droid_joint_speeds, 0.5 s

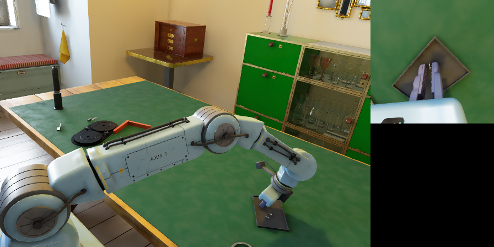R joints 19 71 -10 52 6 82 28, 693 -203 20, -1 35 -94, 100 2 0, 11. Torso joints 491. Base. Camera -92 -496 640, 69 59 -42, 68 -73 8

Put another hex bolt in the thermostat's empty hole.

[0.00, 0.01, 0.00, 0.00, 0.00, -0.01, 0.00, 1.00, 0.000, 0.000, 0.000, 0.000]
